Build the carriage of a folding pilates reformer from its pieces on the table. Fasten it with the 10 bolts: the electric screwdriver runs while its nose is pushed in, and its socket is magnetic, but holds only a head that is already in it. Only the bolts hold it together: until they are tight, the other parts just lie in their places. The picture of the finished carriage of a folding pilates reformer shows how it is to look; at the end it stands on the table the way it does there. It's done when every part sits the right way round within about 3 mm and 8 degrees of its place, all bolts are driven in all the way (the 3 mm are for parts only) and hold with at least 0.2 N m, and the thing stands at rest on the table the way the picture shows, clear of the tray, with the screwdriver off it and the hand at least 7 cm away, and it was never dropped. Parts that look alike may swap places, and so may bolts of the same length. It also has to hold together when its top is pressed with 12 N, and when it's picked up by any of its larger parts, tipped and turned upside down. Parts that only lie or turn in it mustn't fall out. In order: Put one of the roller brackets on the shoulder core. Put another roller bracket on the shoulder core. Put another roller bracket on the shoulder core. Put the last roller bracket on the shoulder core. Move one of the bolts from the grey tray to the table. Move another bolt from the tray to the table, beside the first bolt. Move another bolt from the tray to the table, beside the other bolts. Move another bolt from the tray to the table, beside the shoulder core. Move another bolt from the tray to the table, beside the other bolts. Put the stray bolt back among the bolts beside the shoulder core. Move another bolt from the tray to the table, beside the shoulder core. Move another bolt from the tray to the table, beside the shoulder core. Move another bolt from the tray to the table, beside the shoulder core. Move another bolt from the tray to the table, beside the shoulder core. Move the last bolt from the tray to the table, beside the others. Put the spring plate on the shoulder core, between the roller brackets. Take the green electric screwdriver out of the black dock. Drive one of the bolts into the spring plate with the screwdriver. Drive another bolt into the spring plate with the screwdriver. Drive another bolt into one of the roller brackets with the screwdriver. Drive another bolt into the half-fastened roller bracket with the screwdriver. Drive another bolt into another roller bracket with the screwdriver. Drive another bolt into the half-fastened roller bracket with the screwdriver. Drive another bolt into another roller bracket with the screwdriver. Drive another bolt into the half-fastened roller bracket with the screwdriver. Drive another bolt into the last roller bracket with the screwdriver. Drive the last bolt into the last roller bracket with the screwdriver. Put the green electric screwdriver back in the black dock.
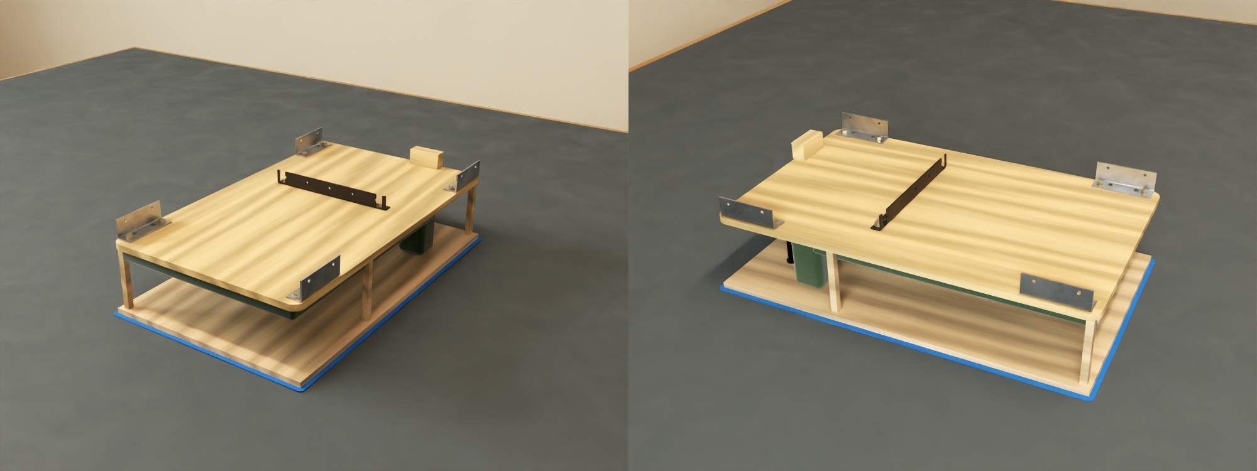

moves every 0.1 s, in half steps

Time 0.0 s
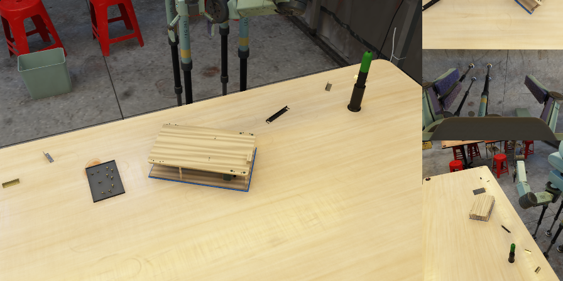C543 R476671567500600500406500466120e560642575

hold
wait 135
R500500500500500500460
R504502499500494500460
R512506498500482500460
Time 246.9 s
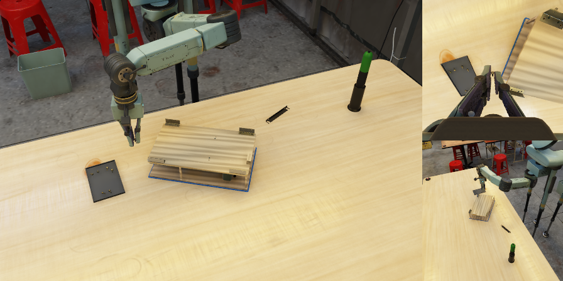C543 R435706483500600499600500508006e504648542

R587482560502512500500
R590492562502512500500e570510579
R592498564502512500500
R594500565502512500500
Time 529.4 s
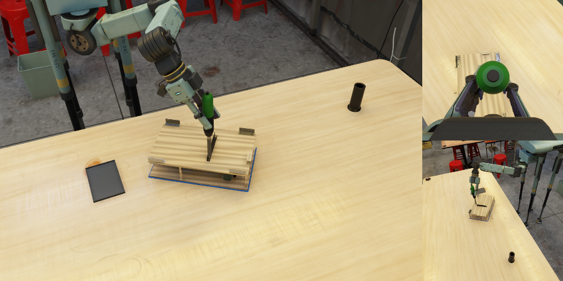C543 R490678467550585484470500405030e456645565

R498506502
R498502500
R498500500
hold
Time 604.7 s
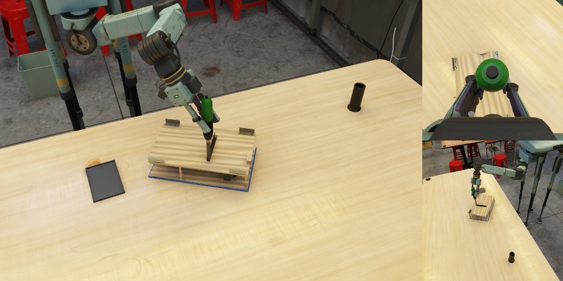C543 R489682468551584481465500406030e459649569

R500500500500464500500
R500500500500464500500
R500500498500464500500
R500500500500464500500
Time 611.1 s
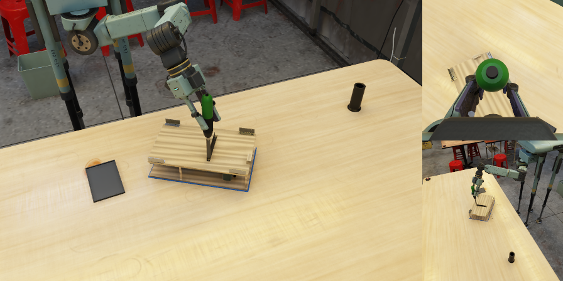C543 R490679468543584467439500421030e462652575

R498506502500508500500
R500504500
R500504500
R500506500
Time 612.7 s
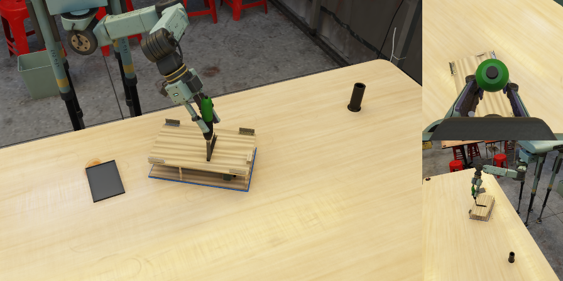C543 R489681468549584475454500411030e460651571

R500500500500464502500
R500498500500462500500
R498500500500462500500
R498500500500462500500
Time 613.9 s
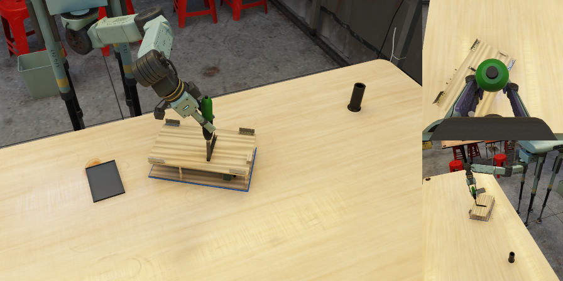C543 R489681468551584519534500406030e447648544

R498502500500468500500
R498502502500482500500
hold
hold
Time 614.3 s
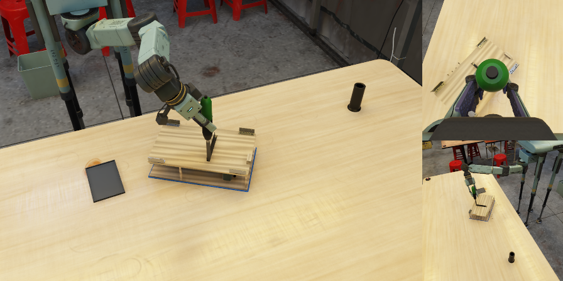C543 R489681468548584526548500412030e444649539

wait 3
R500500500
R500498500
R500496502
R500492502
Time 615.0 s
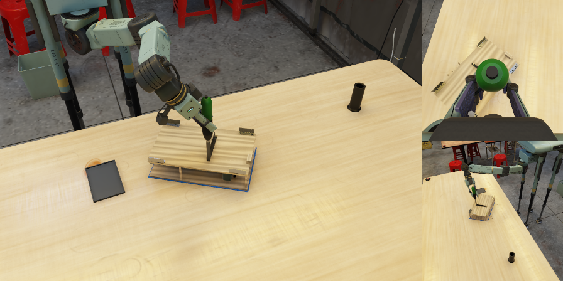C543 R489681468548584526548500412030e443649539

R500490500
R500488500
R500490500
R500488500500510500500
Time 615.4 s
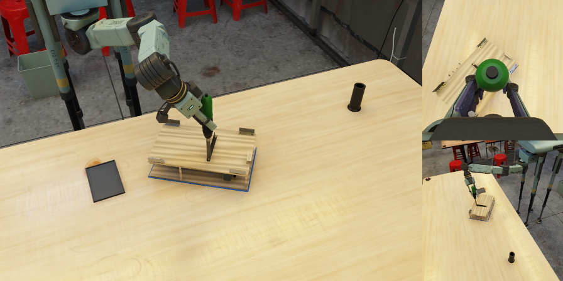C543 R489680468548584526548501412030e443648538

R498486500500522500500
R500488500500530500500
R500494500500532500500e527498538
R500496500500532500500
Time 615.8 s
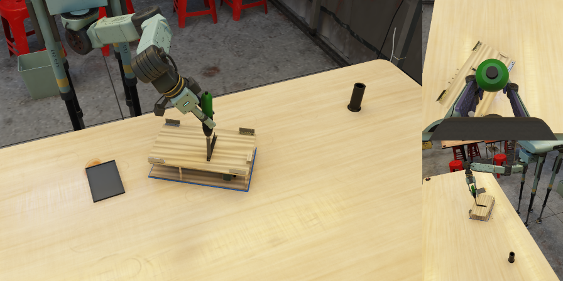C543 R489678468552584517530501405030e447647545

R500496502500532500500
R500494502500530502500
R500496500500532502500
R500496498500532500500
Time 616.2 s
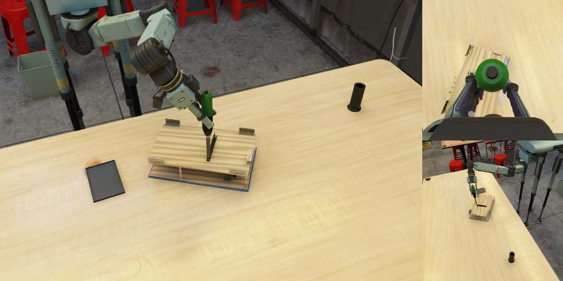C543 R489677468554584506511501401030e451646553

R500496500500532500500
R500494500498532500500
R502496500500532500500
R500496500500532500500
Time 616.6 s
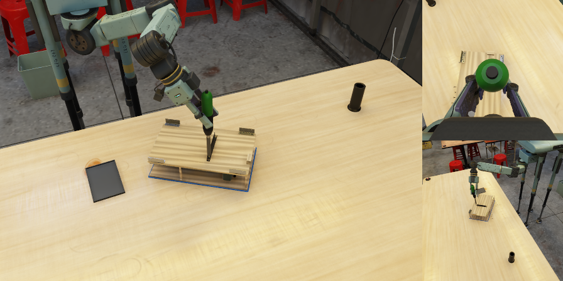C543 R490677468554584493487500401030e455646561

R500496500500530500500
R500496502498520500500
hold
R500498500500502500500
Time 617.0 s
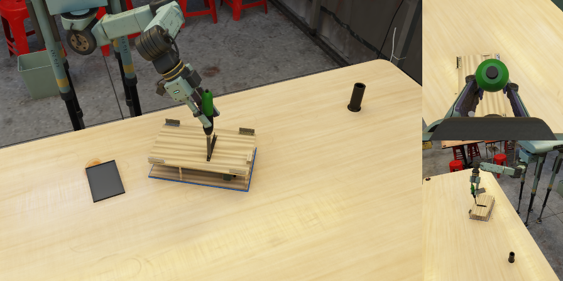C543 R490677468552584484470500405030e457647566

hold
hold
hold
hold
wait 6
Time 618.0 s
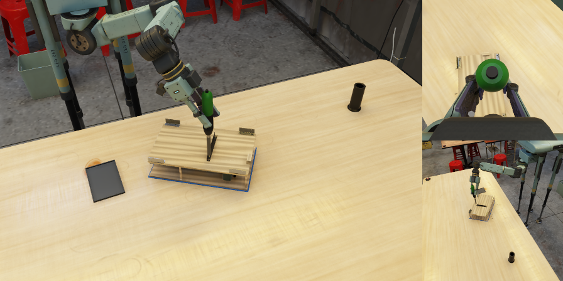C543 R490677468552584484470500405030e457647566

hold
hold
hold
hold
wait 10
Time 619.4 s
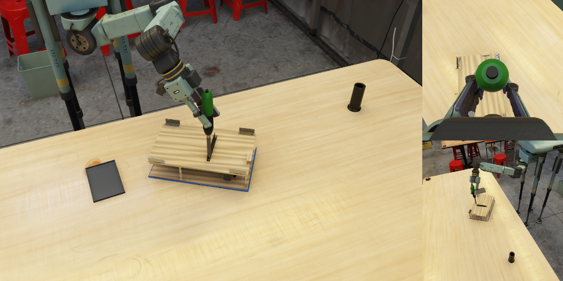C543 R490677468552584484470500405030e457647566

hold
hold
hold
hold
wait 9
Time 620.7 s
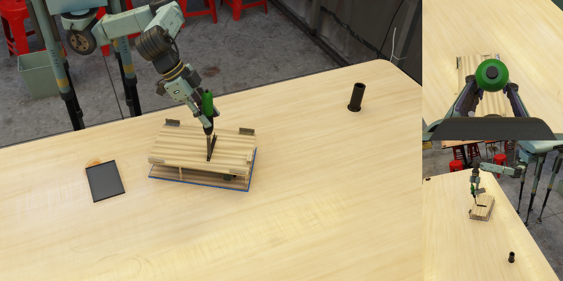C543 R490677468552584484470500405030e457647566

hold
hold
hold
hold
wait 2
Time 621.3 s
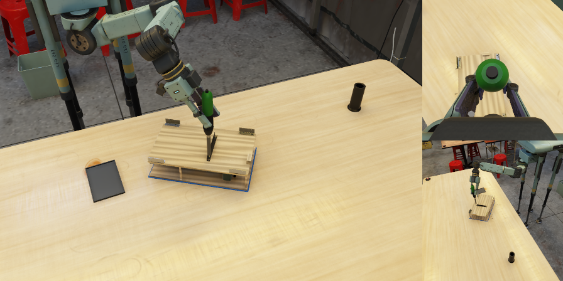C543 R490677468552584484470500405030e457647566

hold
hold
hold
hold
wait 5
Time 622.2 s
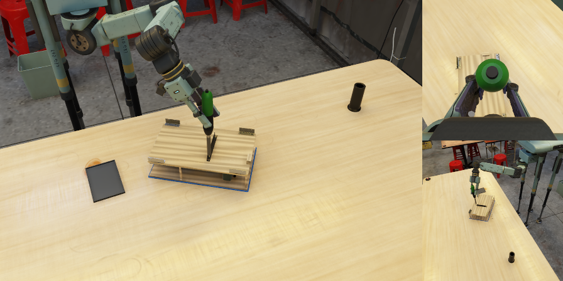C543 R490677468552584484470500405030e457647566

hold
hold
hold
hold
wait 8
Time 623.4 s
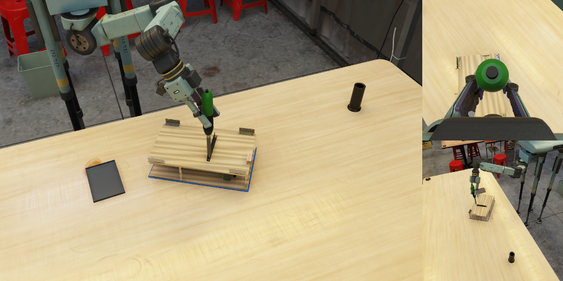C543 R490677468552584484470500405030e457647566

hold
hold
hold
hold
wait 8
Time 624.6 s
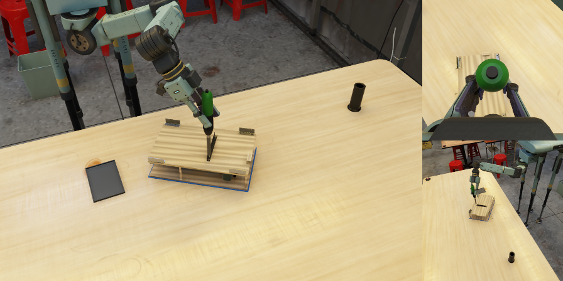C543 R490677468552584484470500405030e457647566

hold
hold
hold
hold
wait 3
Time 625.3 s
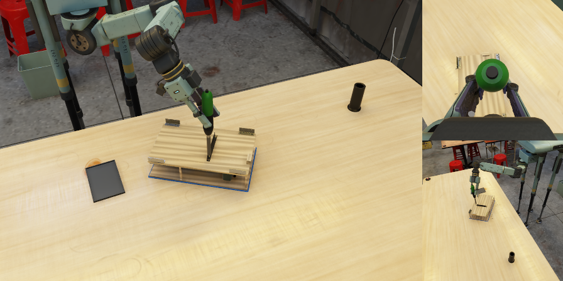C543 R490677468552584484470500405030e457647566

hold
hold
hold
hold
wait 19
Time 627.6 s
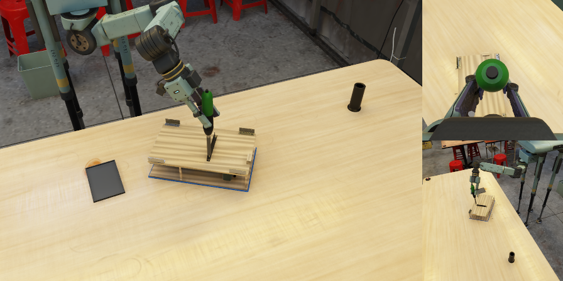C543 R490677468552584484470500405030e457647566

hold
hold
hold
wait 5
R498500500
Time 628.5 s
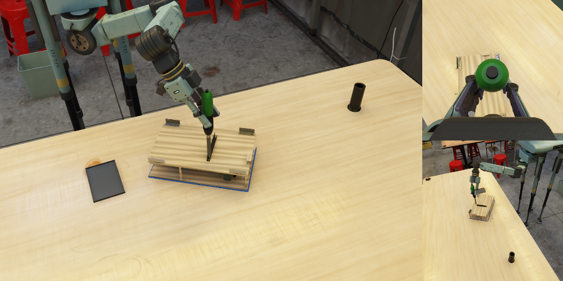C543 R490677468552584484470500405030e457647566

R498502500
R500506500
R502508500
R502508500
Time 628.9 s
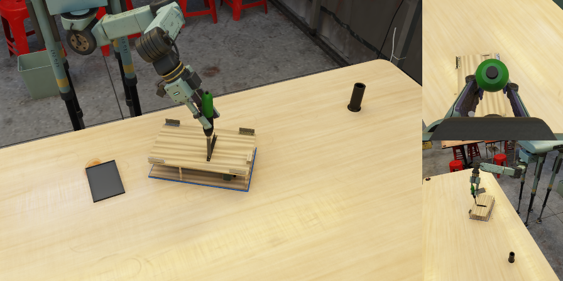C543 R490678468552584484470500405030e457647566

R500508500
R496506501
R496504501
hold
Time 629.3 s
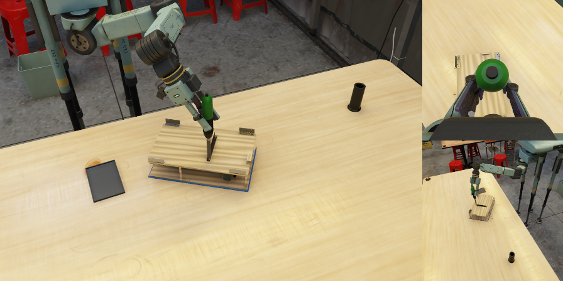C543 R490680468552584484470500405030e458648566

R498500500
hold
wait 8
R500498502
R500500502
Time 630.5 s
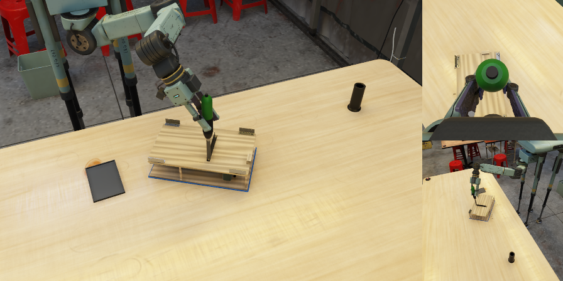C543 R489680468552584484470500405030e458648566

R500502502
R500504500
R500504500
R500504502
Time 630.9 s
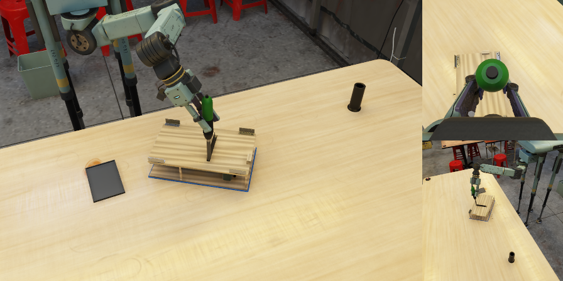C543 R490681468552584484470500405030e458648566

R498504502
R498504502
R500498500
hold
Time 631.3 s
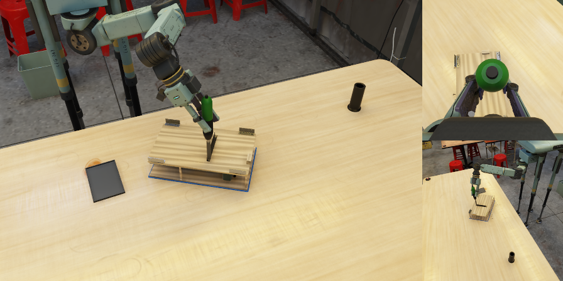C543 R490681468552584483470500405030e458648567

hold
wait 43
R498498500502500500500
hold
R498500500
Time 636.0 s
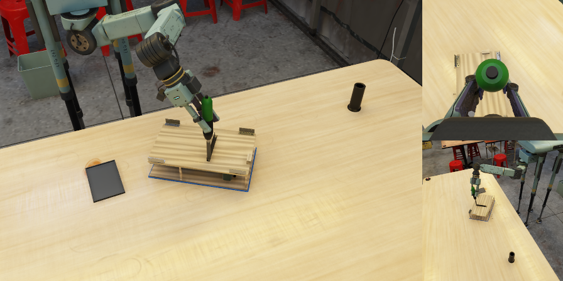C543 R489681468552584484470500405030e458648566

R498500500
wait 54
R500500500
hold
hold
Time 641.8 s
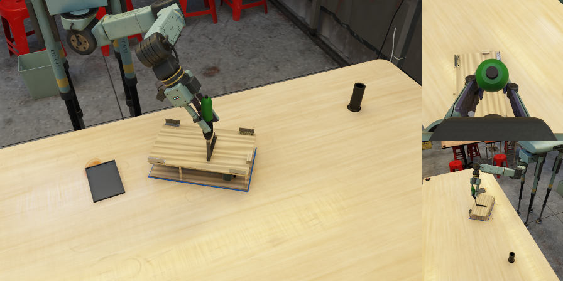C543 R489681468552584484470501405030e458648566

hold
R500502498
hold
hold
R502502498
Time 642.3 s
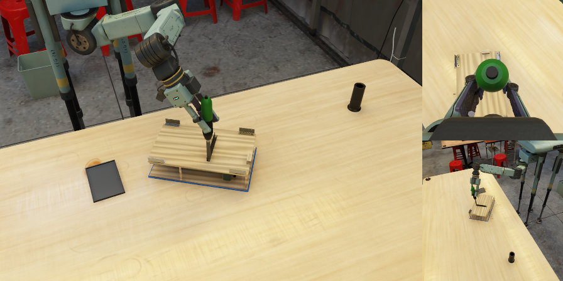C543 R489681468552584484470501405030e458648566

hold
hold
hold
hold
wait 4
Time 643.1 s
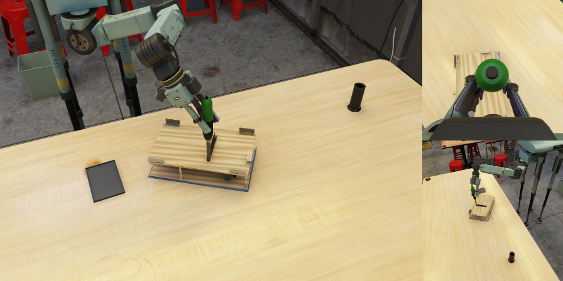C543 R489681467552584484470501405030e458648565

hold
hold
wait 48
R500502500
R500504500
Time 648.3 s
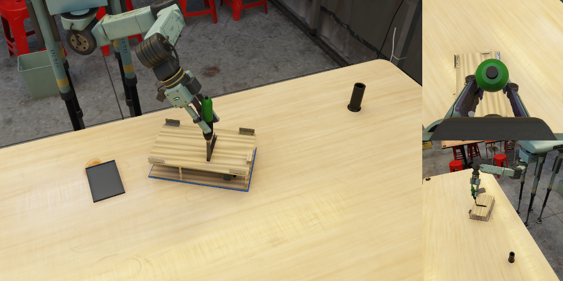C543 R489681467552584484470501405030e458648565

R500506500
R500508500
R502510498
R502510500
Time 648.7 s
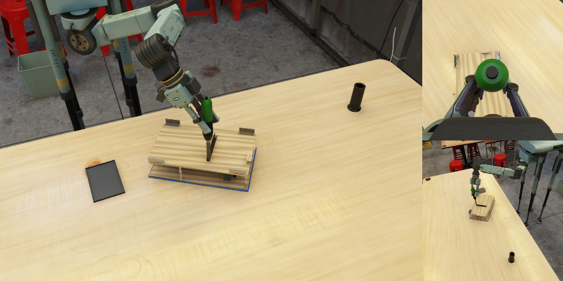C543 R489682468552584484470501405030e458649566

R502510500
R502510500
hold
hold
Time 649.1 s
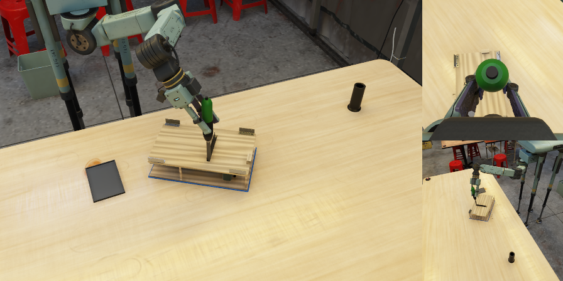C543 R489682468552584484470501405030e458649566

hold
R502510498
hold
R502510500
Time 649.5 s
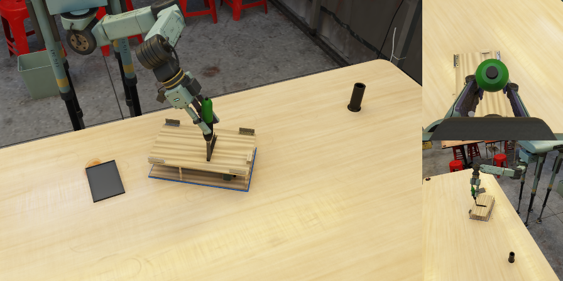C543 R489682468552584484470501405030e458649566

R502510500
R502512500
R502512500
hold
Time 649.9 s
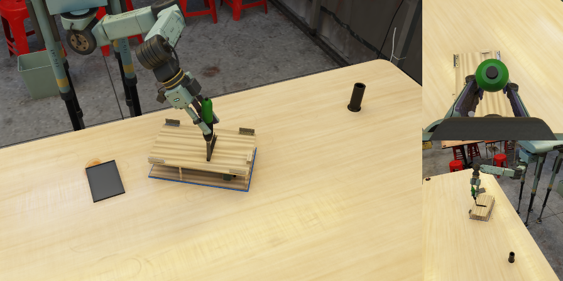C543 R489683468552584484470501405030e458649566

hold
R502512500
hold
hold
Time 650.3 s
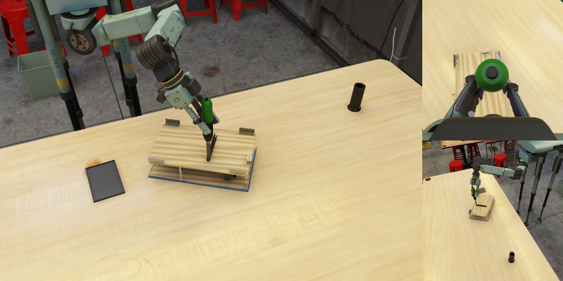C543 R489683468552584484470500405030e458649566

hold
hold
hold
R502512500
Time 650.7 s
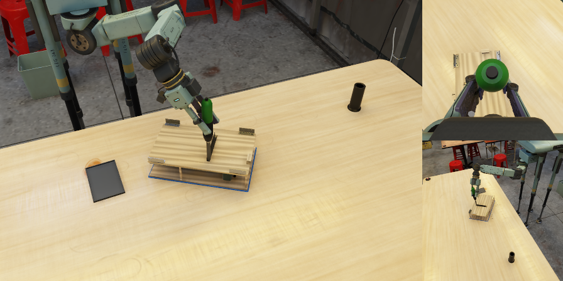C543 R489683468552584484470500405030e458649566

hold
hold
hold
R502512500
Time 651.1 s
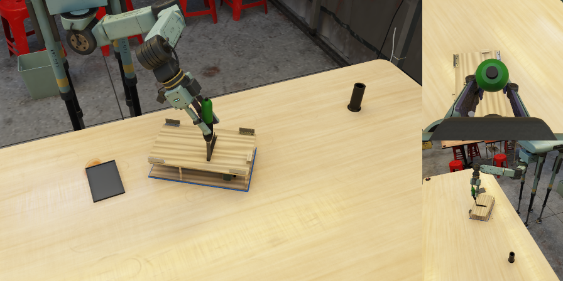C543 R489683468552584484470500405030e458649566

hold
hold
hold
R502512500
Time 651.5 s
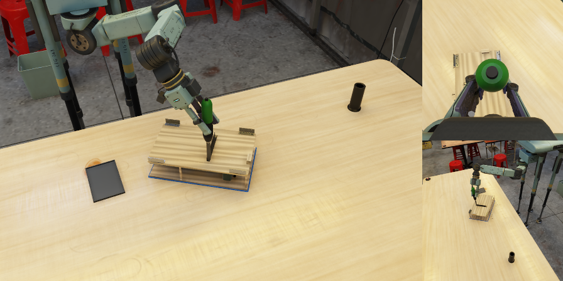C543 R489683468552584484470500405030e458649566

hold
hold
R500510500
hold
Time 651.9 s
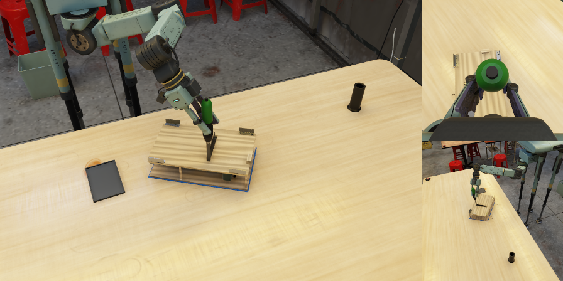C543 R489683468552584484470500405030e458649566

hold
hold
hold
hold
